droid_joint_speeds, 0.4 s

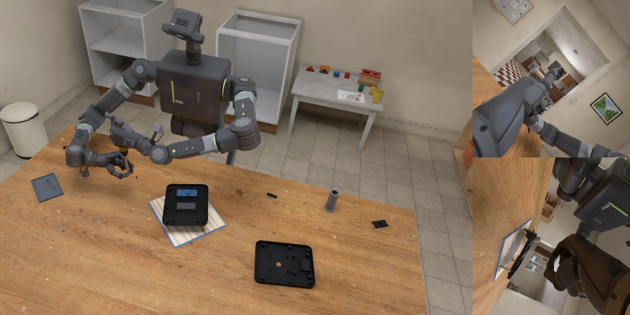R joints 35 42 -34 90 130 -82 -164, 432 -110 142, 37 91 -20, -92 38 0, 0, tips 21 41 106, 20 49 107, 6 45 63, -11 43 56, -22 42 51. L joints 99 20 -109 93 49 40 129, 388 -154 368, -72 -68 11, -69 70 -19, 0, tips 66 -95 80, 21 -37 70, 5 -33 67, -11 -36 71, -29 -44 73. Torso joints 261. Base. Camera 1317 508 1126, -75 -17 -65, -28 96 7

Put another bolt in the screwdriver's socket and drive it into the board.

[0.00, 0.00, 0.00, 0.00, 0.00, 0.00, 0.00, 1.00, 0.000, 0.000, 0.000, -0.001, 0.003, 0.004, 0.000, 0.000, 0.000, 0.000, 0.000, 0.000, 0.000, 0.000, 0.000, 0.00, 0.01, 0.00, 0.01, 0.00, 0.00, 0.00, 1.00, 0.000, 0.000, 0.000, 0.000, 0.000, 0.000, 0.000, 0.000, 0.000, 0.000, 0.000, 0.000, 0.000, 0.000, 0.000, 0.000, 0.000, 0.000, 0.000]
